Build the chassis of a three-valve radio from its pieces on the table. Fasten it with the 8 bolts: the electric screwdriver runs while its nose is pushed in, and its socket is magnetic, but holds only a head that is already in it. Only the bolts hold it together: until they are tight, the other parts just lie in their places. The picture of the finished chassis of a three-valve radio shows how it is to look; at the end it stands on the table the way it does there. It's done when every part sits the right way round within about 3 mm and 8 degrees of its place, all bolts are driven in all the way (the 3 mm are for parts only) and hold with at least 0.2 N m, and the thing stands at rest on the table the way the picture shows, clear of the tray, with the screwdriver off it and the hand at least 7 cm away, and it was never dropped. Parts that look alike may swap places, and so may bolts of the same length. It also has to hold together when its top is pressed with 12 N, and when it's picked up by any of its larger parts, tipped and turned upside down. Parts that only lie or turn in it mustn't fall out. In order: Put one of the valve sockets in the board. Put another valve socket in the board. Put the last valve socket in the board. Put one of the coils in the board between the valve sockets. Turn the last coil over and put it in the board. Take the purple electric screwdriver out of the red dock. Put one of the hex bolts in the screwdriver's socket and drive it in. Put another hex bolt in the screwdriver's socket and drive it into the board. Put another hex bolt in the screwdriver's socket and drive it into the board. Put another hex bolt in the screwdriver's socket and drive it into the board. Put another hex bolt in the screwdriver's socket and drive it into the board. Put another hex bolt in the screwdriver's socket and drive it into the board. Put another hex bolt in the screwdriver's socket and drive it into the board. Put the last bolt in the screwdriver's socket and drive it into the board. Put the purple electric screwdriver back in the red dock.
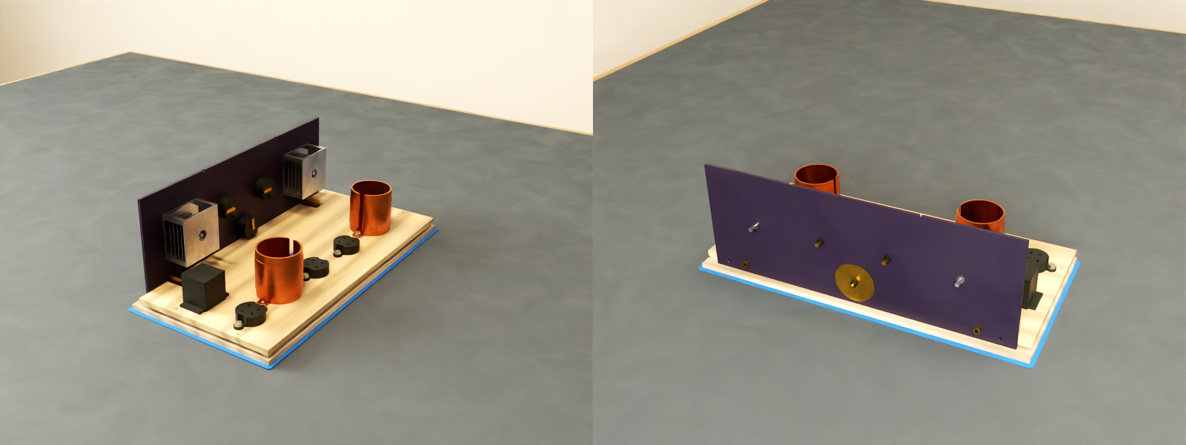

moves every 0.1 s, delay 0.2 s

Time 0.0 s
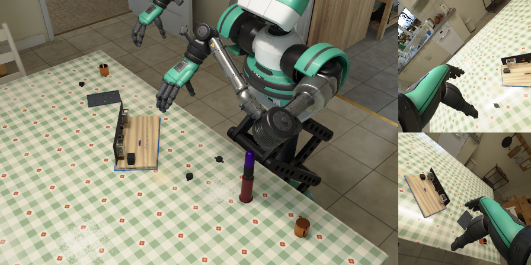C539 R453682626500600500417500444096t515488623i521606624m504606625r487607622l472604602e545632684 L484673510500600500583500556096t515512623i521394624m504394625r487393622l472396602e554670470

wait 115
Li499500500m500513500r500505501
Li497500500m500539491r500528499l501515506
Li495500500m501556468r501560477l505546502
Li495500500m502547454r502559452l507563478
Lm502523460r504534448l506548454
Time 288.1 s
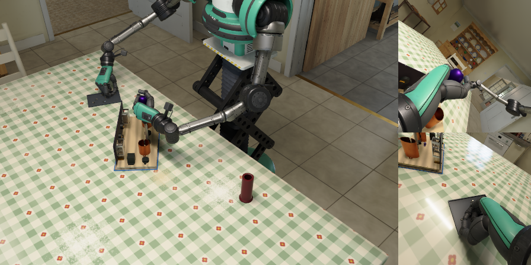C539 R401762645528596491458504409000t518539606i519552608m506543569r490541561l479540555e458688720 L449712575494491599599513507000t536437603i520463569m506465569r491469566l479470564e552705558

hold
Lr499491485
hold
hold
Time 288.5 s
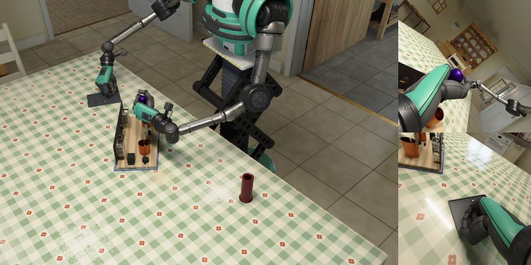C539 R401762645528596491458504409000t518539606i519552608m506543569r490541561l479540555e458688720 L449712575494491599599513507000t536437603i520463569m506465569r491469566l479470564e552705558

hold
hold
hold
hold
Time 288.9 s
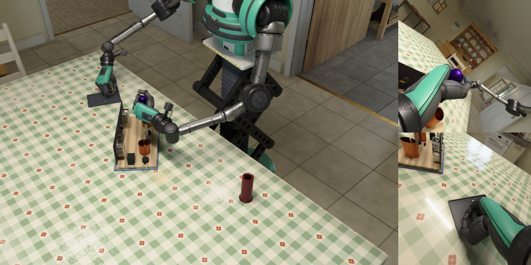C539 R401762645528596491458504409000t518539606i519552608m506543569r490541561l479540555e458688720 L449712575494491599599513507000t536437603i520463569m506465569r491469566l479470564e552705558

R501498499500499500500 L500497500
R503490496500498499500 L500491501r499491485
R507484489499495496500 L503487504498502502500
R516486476497490491500 L509493515494508508500
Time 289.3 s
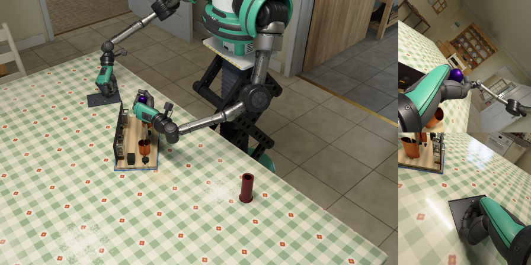C539 R402760645529595492459504409000t518539606i519552608m506543569r490541561l479540555e458687720 L449711575494491599599513507000t536437603i520463569m506465569r491469566l479470564e553705557

R525492464496485487500t499502499 L514502525491514513500m499493488l499491484
R528495459495483485500 L517507531489517516500
R527496460495483485500 L519508533488518518500
R526496463496484486500 L519504535487519519500
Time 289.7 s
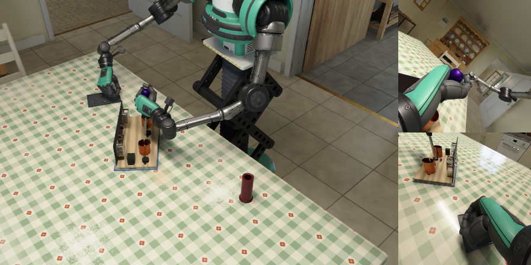C539 R411756632545589494478505403000t517539606i519552608m506543569r490541561l479540555e454691710 L455711584511502599595528489000t536437603i520463569m505465569r491469566l478471564e550705558

R523496468497485487500i500497499 L520501536487520518500
R519497473497488489500 L520499536487519518500
R515499477497491491500 L520498536488519519500r500491486
R511502483498494494500 L520497536488519519500e492497500
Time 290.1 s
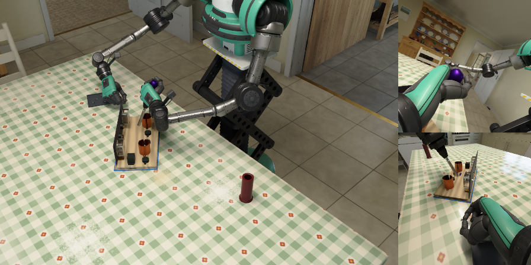C539 R423754617563578502501502400000t517539606i519552608m506543569r490541561l479540555e451693693 L464713600535528589575548455000t536437603i520463569m505465569r491469565l478471564e546705560

R508503490499496497500 L520499536487519518500
R504502496500498499500 L520505535487519518500m500492488
L520513533489517517500l500491483
L516525527491514514500
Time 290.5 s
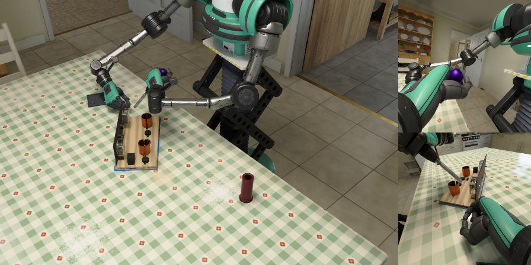C539 R426755614566575505507500400000t517539606i519552608m506543569r490541561l479540555e450693685 L472715613546550573550554432000t536437603i520463569m505465569r491469566l478471564e542704560

L513535521493511511500
L510536517494508509500r499491486
L507532514495507507500e495499501
L503527511495506506500e491495497
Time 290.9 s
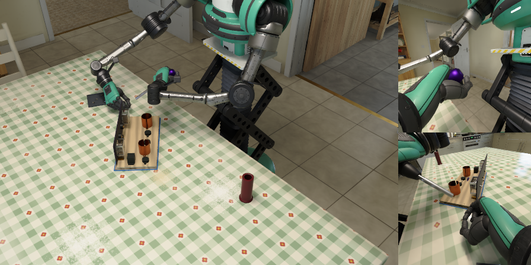C539 R426755614566575505507500400000t517539606i519552608m506543569r490541561l479540555e450693685 L478728622548565559528552420000t536437603i520463569m505465569r491469565l479471563e541705564

L498522507496504505500
L492515504
Ri501498498 L490509501l500490484
Rt501501499
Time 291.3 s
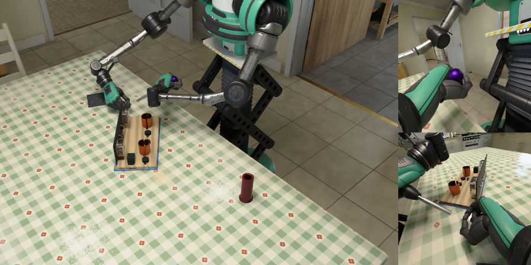C539 R426755614566575505506500400000t517539606i519552608m506543569r490541561l479540555e450693685 L477739625548570553520550416000t536437603i520463569m505465569r491469565l479471563e536704565

L498500500
L500499500500500502500
Lr498491486
Rt500502500i500498499
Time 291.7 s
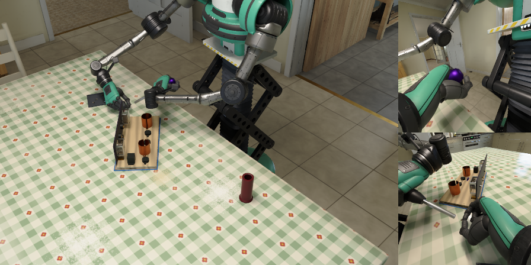C539 R426755614566575505506500400000t517539606i520552608m506543569r490541561l479540555e450693685 L476740625548570553520550416000t536437603i520463569m505465569r491469565l479470564e534703566

Lm500492488
hold
Lr499491486
hold
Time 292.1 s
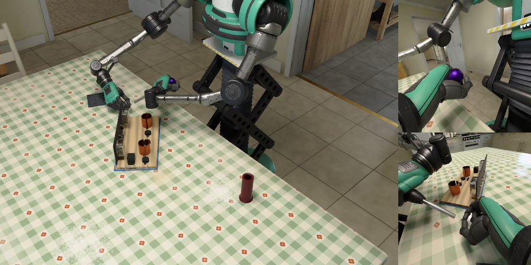C539 R426755614566575505506500400000t517539606i519552608m506543569r490541561l479540555e450693685 L476740625547570553520550416000t536437603i520463569m505465569r491469565l479470564e535703566

hold
hold
Li502491487
hold
Ll499491484
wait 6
Rt501503498i501496497m500501499r500501499l500500499 L499501500
Rt501504498i501495497m500500497r500501498l500501498 L497503499l500490484
Rr500501497 L495503499i501490487r499491486
Rm500500497l500501498 L494503499
Rm500501497r500501497l500501498 L495502500
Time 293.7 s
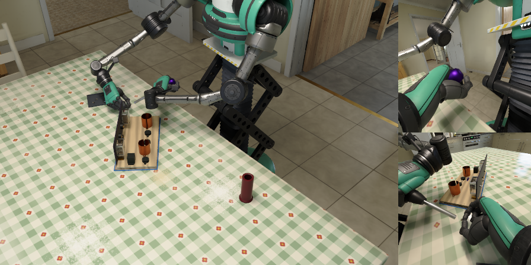C539 R426755614566575505506500400000t517539606i520552608m506544566r490542559l478541554e450693685 L475741625547570553520550416000t536437603i520463569m505465569r491469565l479471564e533703566

R500499500
Rm500501498
Rl500500499
hold
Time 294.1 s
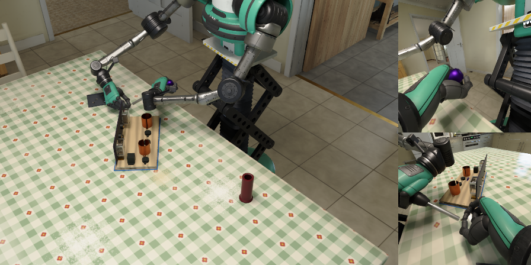C539 R425755614566575505506500400000t517539606i520552608m506545564r490543557l478542552e450693685 L473742625547570553520550416000t536437603i520463569m505465569r491469565l479471564e532703567

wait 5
L499499500
L498499500
L497500500
L496500499
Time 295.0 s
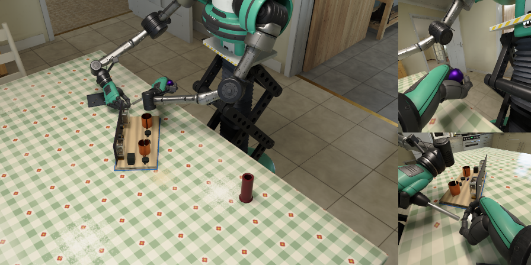C539 R425755614566575505506500400000t517539606i520552608m506545563r490543556l478542551e450693685 L473742625547570553520550416000t536437603i520463569m505465569r491469565l479471564e531702567

L497500499
L497500500
hold
L498500500500500500500
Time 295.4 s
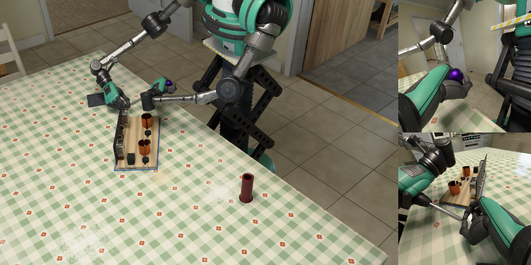C539 R425755614566575505506500400000t517539606i520552608m506545563r490543556l478542551e450693685 L472742625547570553520550416000t536437603i520463569m505465569r491469565l479471564e530702568

hold
Ll499491485
hold
hold
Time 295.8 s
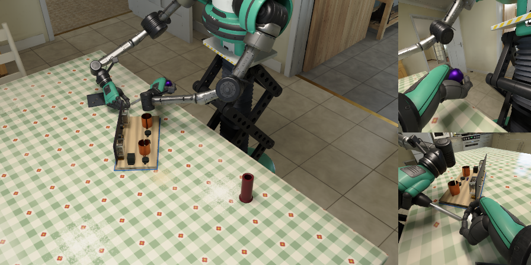C539 R425755614566575505506500400000t517539606i520552608m506545563r490543556l478542551e450693685 L472742625547570553520550416000t536437603i520463569m505465569r491469565l479470564e530702568

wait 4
Rt501505498i500494496
Rt502509495i501491493m500500501r500500501l501500501 Ll500490484
Rt503514492i503486490 L500499500
Rl501500500 L499500501
Rr500500499 L498501501
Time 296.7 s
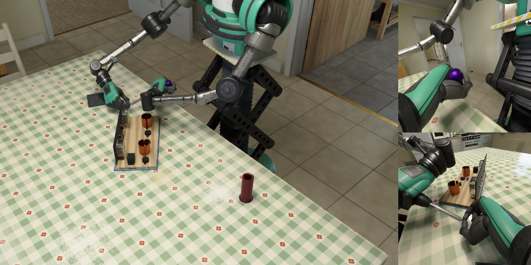C539 R425755614566575505506500400000t517539606i519552608m506545563r490543557l478542551e450693685 L472742625547570553520550416000t536437603i520463569m505465569r491469565l479470564e530702568

Rm500500499 L496501500
L496501500
Rr500501499 L496501500
L497501500l499491484
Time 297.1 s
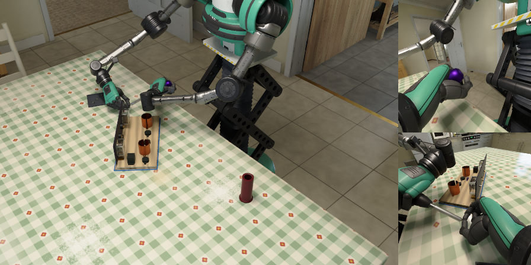C539 R425755614566575504506500400000t517539606i519551608m506545563r490543556l478542551e450693685 L471743625547571553520550416000t536437603i520463569m505465569r491469565l479470564e529702569

hold
L498501500
R503499499i503486489
hold
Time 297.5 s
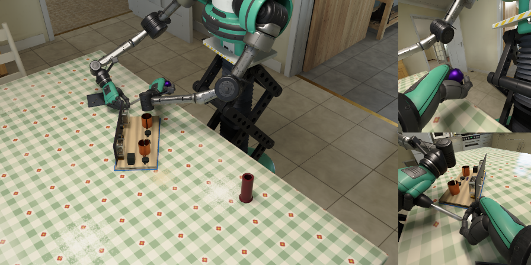C539 R425755614566575505506500400000t517539606i519551608m506545563r490543556l478542551e450693685 L470743625546571553520550416000t536437603i520463569m506465569r491469565l479470564e529702569

L501499499
L502498499
L503497499
R502498500 L502496500
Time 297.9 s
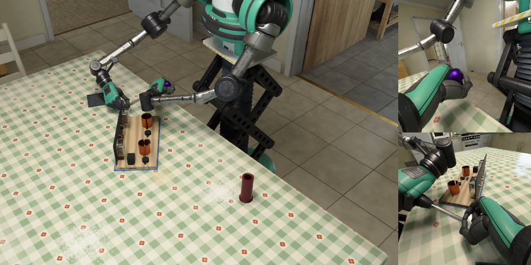C539 R425755614566575504506500400000t518539606i519551608m506545563r490543556l478542551e450693684 L470743625546571553520550416000t536437603i520463569m506465569r491469565l479470564e529702568

L501497500
hold
hold
Ll500490484
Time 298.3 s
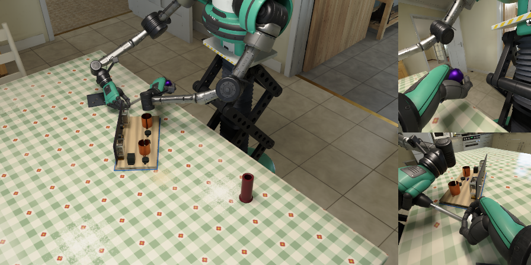C539 R425755614566575505506500400000t518539606i519551608m506545563r490543556l478542551e450693685 L471742625547571553520550416000t536437603i520463569m505465569r491469565l479471564e530702568

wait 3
Lr499490487
hold
hold
R501500500t501512494i502489492 Lm500493488
Rt501505498i501495497 L501499500
Rt500499500i500501500 L502497499r499491486
Rt500498500 L502496499l499491484
Rt500497500i500502500 L503496500
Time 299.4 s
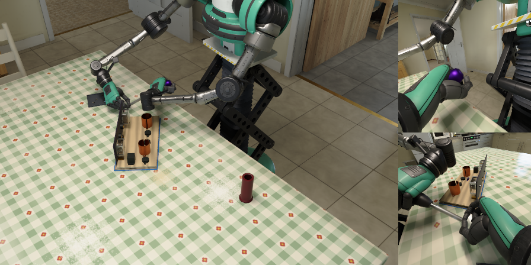C539 R426755614566575505507500400000t518539607i520551608m506545563r490543556l478542551e450693685 L471742625547570553520550416000t536437603i520463569m506465569r491469566l479470564e530702568

Rt500497500i500503500 L504496500
Rt500494501i499508500m500499505r500500503l500500502 L506496500
Rt500496500m500498507r500498506l500499504 L507495500
Rt500498500m500499508r500498504l501498506 L507495500
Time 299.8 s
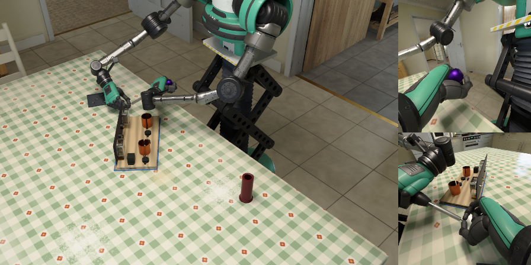C539 R426755614566575505507500400000t518536607i520554608m506545563r490543556l478542551e450693685 L473741625548570553520550416000t536437603i520463569m506465569r491469566l479471564e532703567

Ri499502500m500500506r500498505l500499504
Rm500500504r500499505 L502498500i501490487
Rl500500502
Rm500500502 Ll500490484
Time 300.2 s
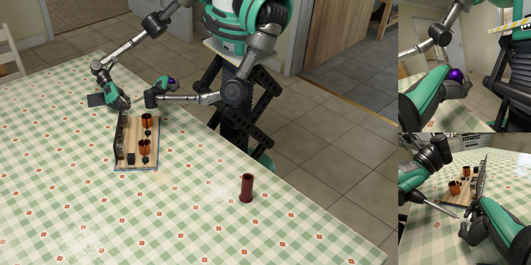C539 R426755614566575505506500400003t518533607i518561608m506543572r490541562l478540557e450693685 L475739625548570553520550416000t536437603i520463569m506465569r491469566l479471564e534703566

hold
Rl500499501
hold
hold
Rl501500501
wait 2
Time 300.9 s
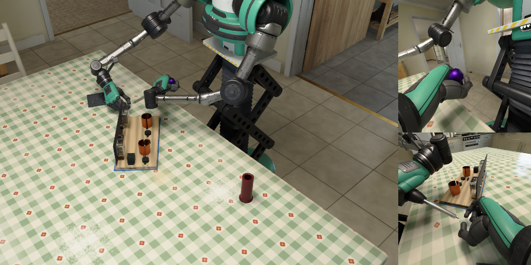C539 R426755614566575505506500400004t518533607i518561608m506543574r490541566l479539559e450693685 L475739625548570553520550416000t536437603i520463569m506465569r491469566l479470564e534703566

hold
Lm500492488
hold
hold
hold
Ll499491484
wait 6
Lr499491485
Ll500490484
hold
hold
hold
hold
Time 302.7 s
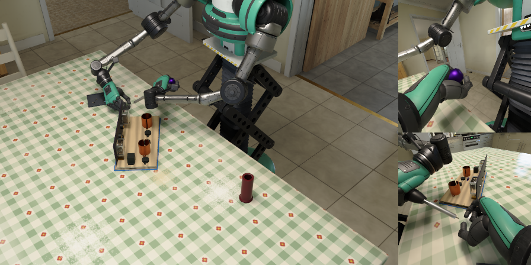C539 R426755614566575505506500400004t518533607i518561608m506543574r490541566l479539560e450693685 L475739625548570553520550416000t536437603i520463569m506465569r491469565l479470564e534703566

hold
Li501491487
hold
hold
Lm499492488
Lr498491486
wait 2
Lr499491486
Li502491487l500491484
Lm500492488
R500499500
R501493499500501501500 L502492498501499500500
R503485497501504504500 L504484494502497498500e510500489
R509483493503510509500 L498476484505491493500
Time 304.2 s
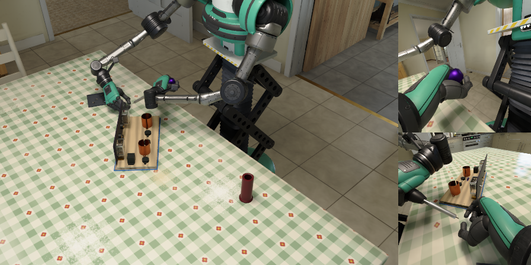C539 R426754613566575504506500400004t518533607i518561608m506543574r490541566l479539560e450693686 L475738625548569554521551416000t536437603i520463569m505465569r491469565l479470564e535704566

R515485489506516515500 L488471475508485486500
R519486486507520519500 L480469468511482482500
R521486484507521521500 L478469466513480481500l499491484
R522486482507522521500 L478468465513480481500
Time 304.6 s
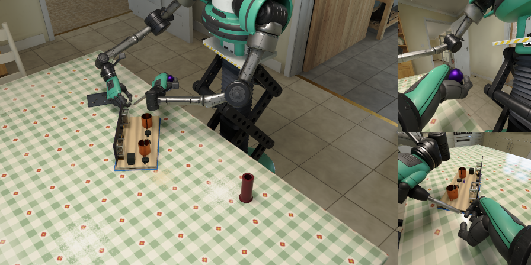C539 R429749610553585499489506401004t518533607i518561608m506543574r490541566l479539560e455694702 L473729618548557567540553426000t536437603i520463569m505465569r491469565l479470564e539703561

R523486481507522521500 L480467465513480481500m500492489
R522486481506522521500 L480466466513480481500i501490487
R521487482506522520500 L481468466512479481500
R516489485506519517500 L481467466512479481500e521499489
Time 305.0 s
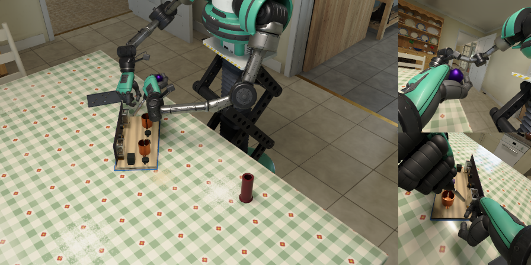C539 R437744603524597496457507410004t518533607i518561608m506543574r490541566l479539560e458695708 L463714604537530588573549452000t536437603i520463569m505465569r491469565l478471563e544704558

R511492489505514514500 L481467466513480480500r500491486
R507495494503508509500 L481467467513480481500
L482470469512480481500l500490484
R500500500 L486488477509484486500
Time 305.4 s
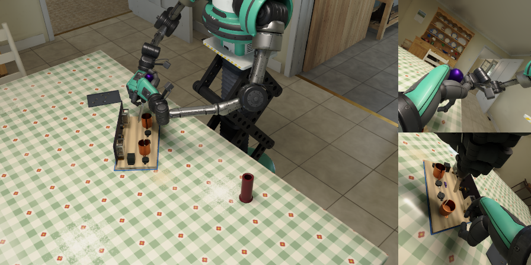C539 R442740597501600499436500423004t518533607i518561608m506543574r490541566l479539560e464701701 L455699589514504599594531485000t536437603i520463569m505465569r491469565l478471563e552703554

L492513487505490491500
L496528495
L498529499
L499524501500500500500
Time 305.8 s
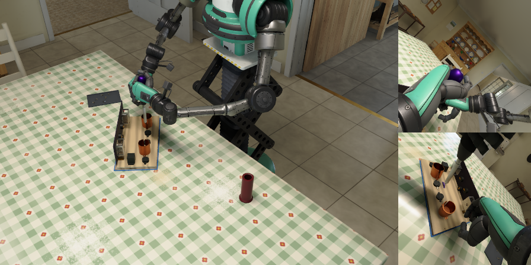C539 R443740597499600500435499424004t518533607i518561608m506543574r490541566l479539560e464701701 L449698581495492599599513506000t536437603i520463569m505465569r491469565l479470564e556704555

R500500500500501500500 L500518501r499491487
L501510500
hold
hold
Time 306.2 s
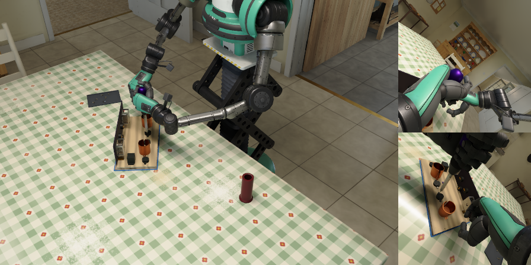C539 R442740597499600500434499425004t518533607i518561608m506543574r490541566l479539560e464701701 L449708581494491599599513507000t536437603i520463569m505465569r491469565l479470563e555705557

L500499501m501492489
hold
hold
L500499500499500500500m500492489
hold
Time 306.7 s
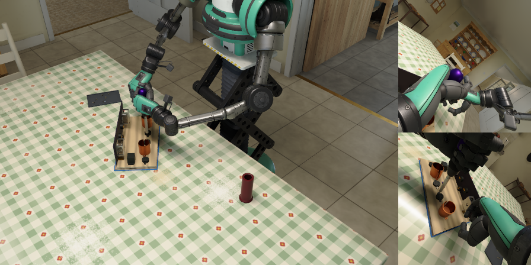C539 R442740597499600500434499425004t518533607i518561608m506543574r490541566l479539560e464701701 L449708581494491599599513507000t536437603i520463569m506465569r491469565l479470564e555705557

Lr498491487
hold
hold
hold
hold
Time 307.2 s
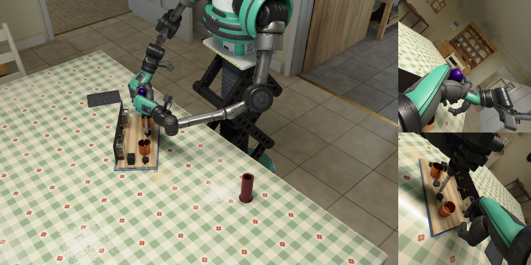C539 R442740597499600500434499425004t518533607i518561608m506543574r490541566l479539560e464701701 L449708581494491599599513507000t536437603i520463569m506465569r491469565l479470563e555705557

hold
Lm499492489
Lr499490487
hold
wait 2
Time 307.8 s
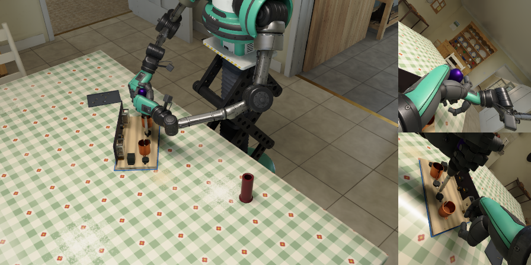C539 R442740597499600500434499425004t518533607i518561608m506543574r490541566l479539560e464701701 L449708581494491599599513507000t536437603i520463569m505465569r491469565l479470563e555705557

Lm500492489
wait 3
L501500500r500491487
L501501500
L502503500
L501503500
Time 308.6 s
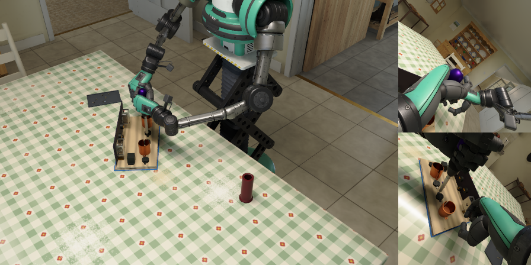C539 R442740597499600500434499425004t518533607i518561608m506543574r490541566l479539560e464701701 L449708581494491599599513507000t536437603i520463569m505465569r491469565l479470563e555705557

hold
L500501500
L500502500r499491487
L500502500
